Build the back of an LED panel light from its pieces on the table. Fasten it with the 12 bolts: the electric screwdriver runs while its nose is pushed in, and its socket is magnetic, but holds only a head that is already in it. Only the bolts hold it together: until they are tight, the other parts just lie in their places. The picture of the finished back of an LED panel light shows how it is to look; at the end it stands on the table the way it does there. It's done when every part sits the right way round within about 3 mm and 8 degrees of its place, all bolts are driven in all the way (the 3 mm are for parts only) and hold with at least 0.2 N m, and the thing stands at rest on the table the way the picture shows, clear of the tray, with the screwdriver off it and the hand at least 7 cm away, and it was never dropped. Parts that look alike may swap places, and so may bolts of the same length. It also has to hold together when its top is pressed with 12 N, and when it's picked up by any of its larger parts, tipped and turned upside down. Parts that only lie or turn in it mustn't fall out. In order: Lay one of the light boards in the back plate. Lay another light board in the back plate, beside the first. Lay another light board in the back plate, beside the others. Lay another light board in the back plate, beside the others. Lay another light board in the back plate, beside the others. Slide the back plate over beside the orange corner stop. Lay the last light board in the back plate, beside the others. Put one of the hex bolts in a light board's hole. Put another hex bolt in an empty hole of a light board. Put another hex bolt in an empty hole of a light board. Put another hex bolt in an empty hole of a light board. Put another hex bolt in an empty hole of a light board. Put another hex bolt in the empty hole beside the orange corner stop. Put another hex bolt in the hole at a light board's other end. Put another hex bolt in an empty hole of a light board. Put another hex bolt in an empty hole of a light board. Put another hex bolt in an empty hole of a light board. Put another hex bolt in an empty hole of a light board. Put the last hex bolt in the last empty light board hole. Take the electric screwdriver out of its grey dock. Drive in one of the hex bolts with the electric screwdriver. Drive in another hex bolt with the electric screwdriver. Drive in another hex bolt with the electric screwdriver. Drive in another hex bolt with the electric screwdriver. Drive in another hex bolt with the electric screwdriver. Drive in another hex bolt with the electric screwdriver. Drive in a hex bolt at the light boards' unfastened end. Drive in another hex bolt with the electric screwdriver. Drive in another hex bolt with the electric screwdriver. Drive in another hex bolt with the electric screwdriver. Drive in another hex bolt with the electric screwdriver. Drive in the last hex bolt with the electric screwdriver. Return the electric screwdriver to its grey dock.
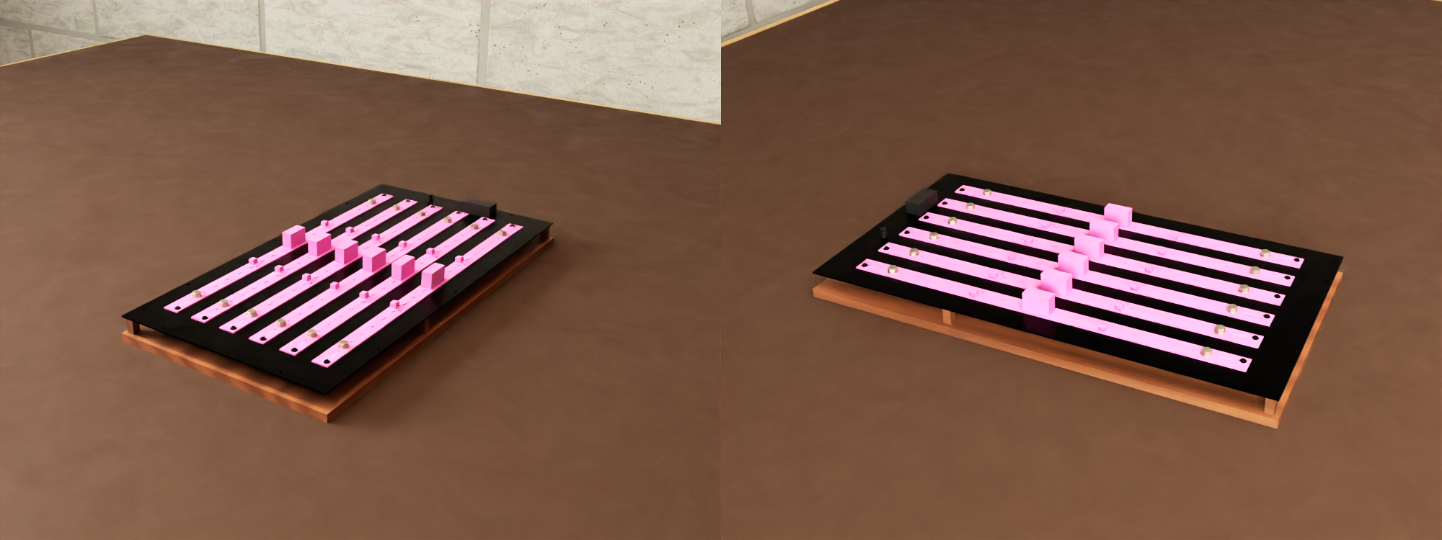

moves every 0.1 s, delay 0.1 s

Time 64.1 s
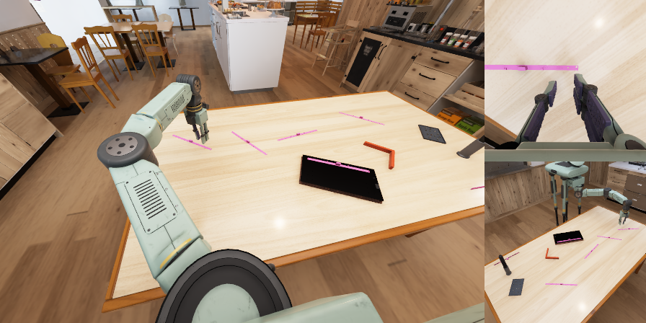C546 R447621406501600500589499455030e433565318 E488547

B520529501
B516524501
B514519500
B510514500
B506509500
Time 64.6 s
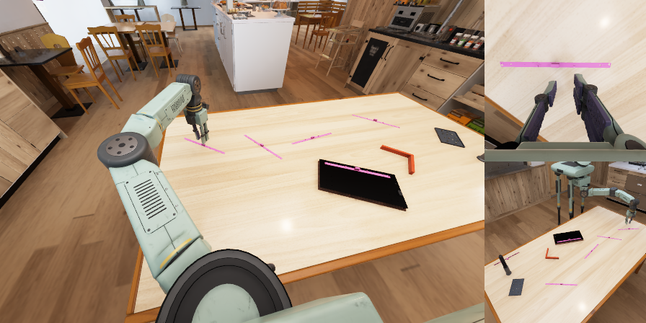C547 R449622404501600500590499455030e435566315 E488547

hold
hold
hold
hold
hold
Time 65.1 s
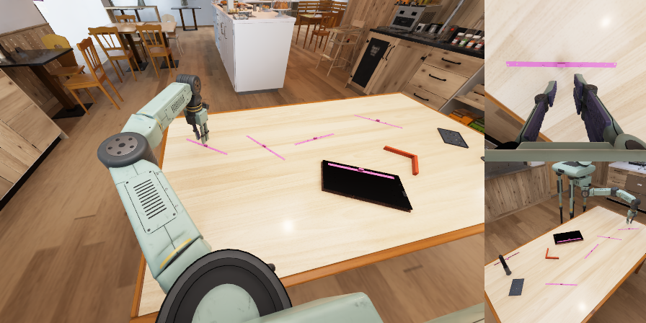C547 R446620404501600500589499455030e432565315 E488547

hold
hold
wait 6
R500502500
R500504500
R500508500
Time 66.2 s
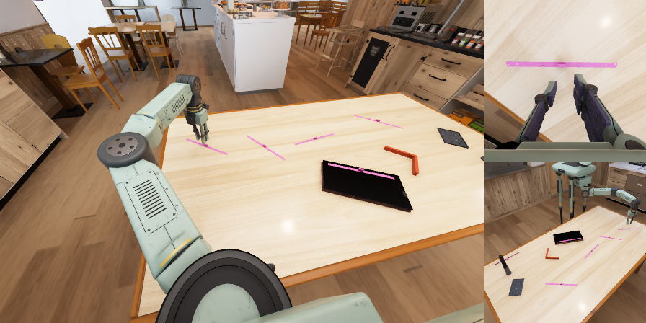C548 R453626401501600500589499455030e439570313 E488547

R499512500
R499513499
R500510499
R500505500
hold
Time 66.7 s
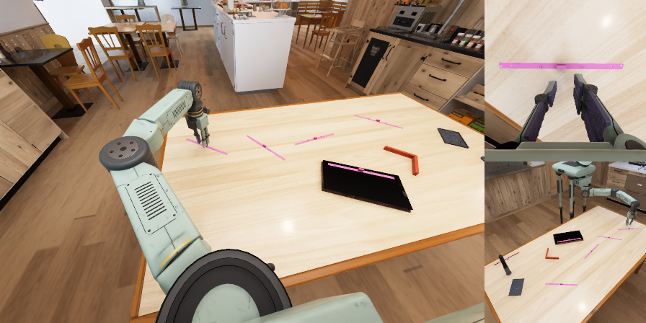C548 R453632401501600500589499455030e438573312 E488547

hold
R500500500
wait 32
E497500
E480497
E454494
E434492
E434492
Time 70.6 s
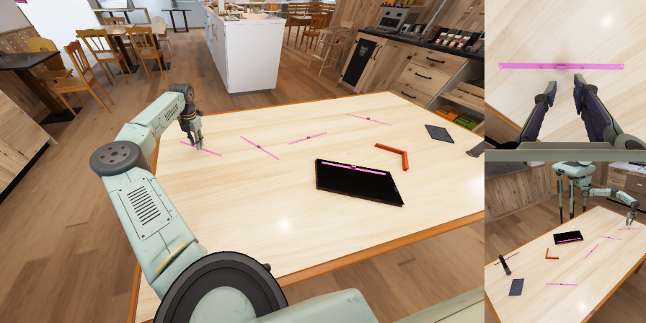C547 R439627402501600500591499459030e428568312 E484547

E455495
hold
hold
hold
hold
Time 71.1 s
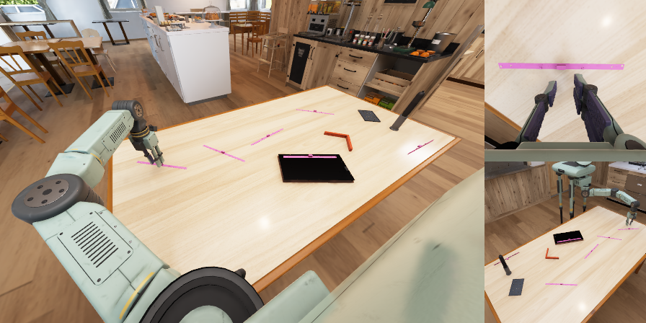C544 R403627385501600500599499484030e415568295 E470545

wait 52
R500500500500500500503
R500502503
R500505506500500500496
R499509512
R499513516
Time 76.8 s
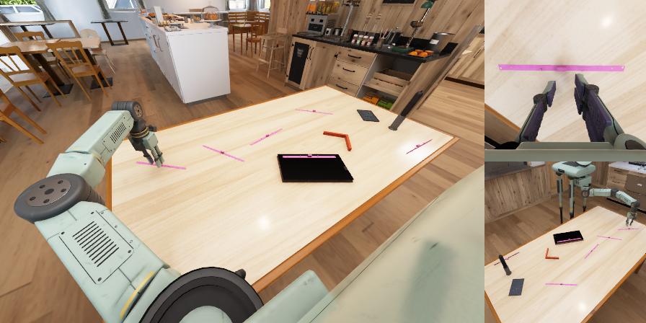C544 R402629386501600500599499484029e416570298 E470545

R500515516
R501515514
R500512509500500501500
R499507504
R499503501
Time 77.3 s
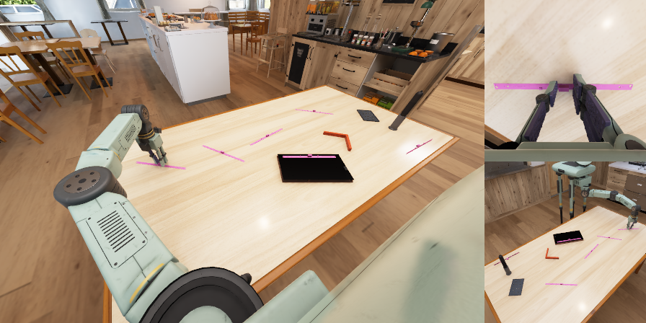C544 R402636393501600500599499484028e421573305 E470545

hold
hold
R500500500500500500485
hold
hold
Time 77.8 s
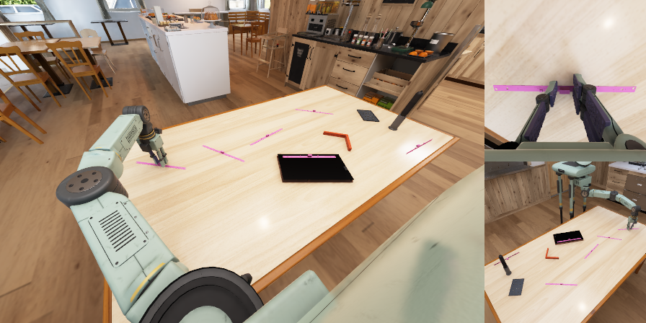C544 R401636393500600500599500484022e421573305 E470545

hold
hold
R500500500500500500494
hold
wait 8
R499498500
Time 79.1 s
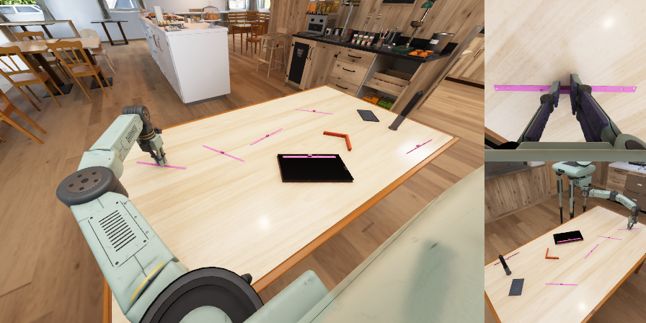C544 R402636393500600500599500484017e421573305 E470545

R499495500
R500490500
R500486500
R501482499
R504481499500501500500
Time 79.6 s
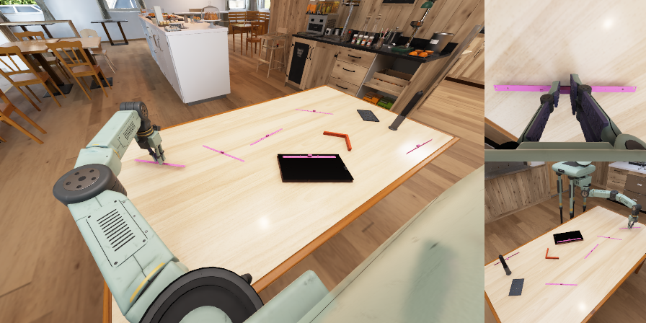C544 R401631393500600500599500484017e421571305 E470545

R511481500500505500500
R520483501500510500500
R531487500499515500500
R540489499499520500500
R545489499500522499500
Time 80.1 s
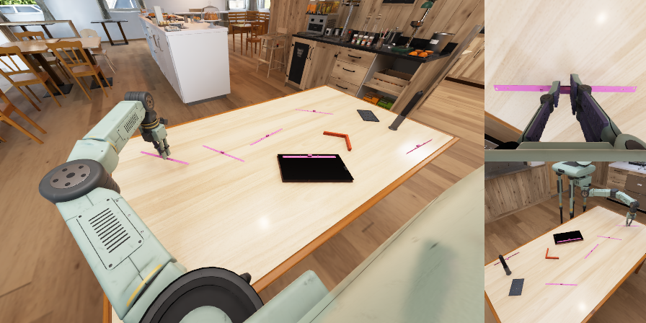C544 R415622393499600500593500463017e420566303 E470545

R548488498500523499500
R547489499500523499500
R548489500500523499500
R547489500499523499500
R547489500499523500500
